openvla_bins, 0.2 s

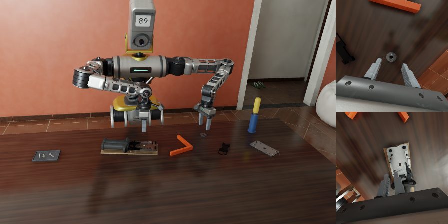R -121 86 1447, -6 90 43, 3 44 -90, 13. L 206 75 1597, -5 90 44, -50 -40 77, 56. Base. Camera 823, 5 -90 -44

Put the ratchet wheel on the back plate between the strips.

128 128 128 128 128 128 31 128 131 130 129 116 122 129 128 128 128
